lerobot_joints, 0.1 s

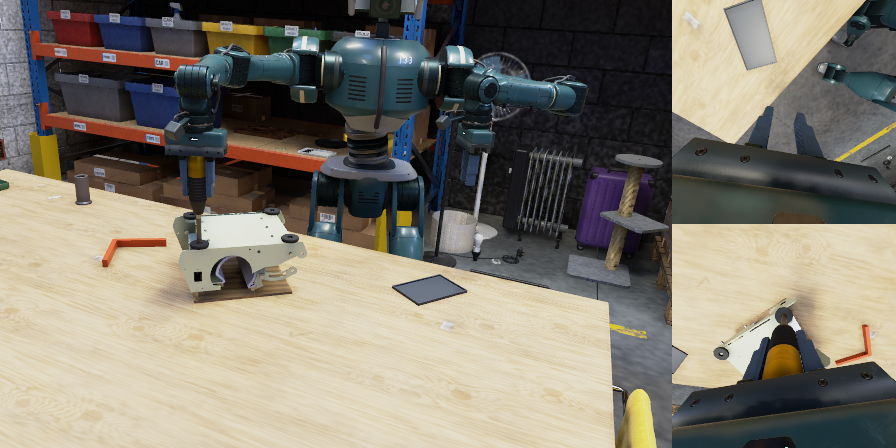R joints 95 32 -101 34 -80 88 2, 623 -387 245, 0 0 -100, 0 -100 0, 35. L joints 86 51 -83 115 -90 95 -22, 409 200 244, 0 0 -100, -100 -8 0, 30. Torso joints 421. Base. Camera 1680 -133 579, -94 2 -35, 0 100 6
{"right_j1.pos": 94.9, "right_j2.pos": 31.7, "right_j3.pos": -101.4, "right_j4.pos": 33.7, "right_j5.pos": -80.4, "right_j6.pos": 88.4, "right_j7.pos": 1.7, "right_grip.pos": 32, "left_j1.pos": 86.3, "left_j2.pos": 50.9, "left_j3.pos": -82.8, "left_j4.pos": 114.7, "left_j5.pos": -90.3, "left_j6.pos": 95.1, "left_j7.pos": -21.6, "left_grip.pos": 27, "t1.pos": 421.4, "forward.pos": 0.0, "left.pos": 0.0, "turn_left.pos": 0.0}

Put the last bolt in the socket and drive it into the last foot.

{"right_j1.pos": 94.1, "right_j2.pos": 31.3, "right_j3.pos": -101.4, "right_j4.pos": 32.9, "right_j5.pos": -80.3, "right_j6.pos": 88.0, "right_j7.pos": 1.2, "right_grip.pos": 0, "left_j1.pos": 86.4, "left_j2.pos": 50.7, "left_j3.pos": -82.8, "left_j4.pos": 114.4, "left_j5.pos": -90.3, "left_j6.pos": 95.2, "left_j7.pos": -21.7, "left_grip.pos": 27, "t1.pos": 421.0, "forward.pos": 0.0, "left.pos": 0.0, "turn_left.pos": 0.0}
